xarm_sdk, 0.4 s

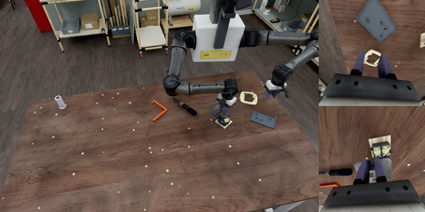R 478 -5 873, -1 0 -100, 74 67 -1, 17. L 431 276 923, 0 0 -100, 9 -100 0, 35. Base. Camera 1288 -386 1824, -66 -1 -75, 1 100 -2
right.set_servo_cartesian([477.8, -5.5, 872.7, -179.4, -0.3, 132.1])
right.set_gripper_position(155)
left.set_servo_cartesian([430.6, 276.2, 923.5, -179.7, -0.2, 5.2])
left.set_gripper_position(318)
base.move(0.0, 0.0, 0.0)

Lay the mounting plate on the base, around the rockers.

right.set_servo_cartesian([479.1, 38.9, 866.2, -179.7, -0.3, 132.2])
right.set_gripper_position(0)
left.set_servo_cartesian([430.5, 276.3, 923.5, -179.8, -0.2, 5.2])
base.move(-0.1, 0.0, 0.0)
